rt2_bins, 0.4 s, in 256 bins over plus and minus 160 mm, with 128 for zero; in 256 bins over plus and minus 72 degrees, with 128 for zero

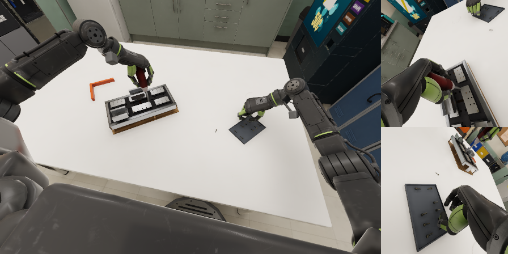R 544 -157 20, 0 8 -100, -9 99 8, 7, tips 18 31 106, 18 63 108, 6 44 74, -10 40 66, -21 39 59. L 522 300 178, -2 4 -100, -70 71 4, 25, tips 14 -24 124, 24 -63 125, 6 -64 125, -10 -43 56, -22 -42 51. Base. Head 12 56. Camera 92 15 561, 55 12 -83, 21 -98 0

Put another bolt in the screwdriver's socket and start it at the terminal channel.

0 128 128 128 128 128 128 236 128 128 128 128 128 128 128 128 128 128 128 128 128 128 128 129 128 127 128 128 128 228 128 128 128 128 128 128 128 128 128 128 128 128 128 128 128 128 128 128 128 128
